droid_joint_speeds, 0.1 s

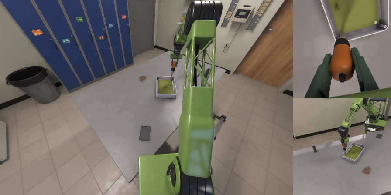R joints 10 44 78 0 57 0, 975 -166 212, 0 0 -100, 18 98 0, 36. Torso joints 582. Base. Head -4 46. Camera 21 189 744, 69 -5 -72, -7 -100 0

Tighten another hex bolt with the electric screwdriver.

[-0.06, -0.15, 0.23, 0.00, -0.09, -0.02, 1.00, 0.001, 0.000, 0.000, 0.00, 0.00, 0.00]
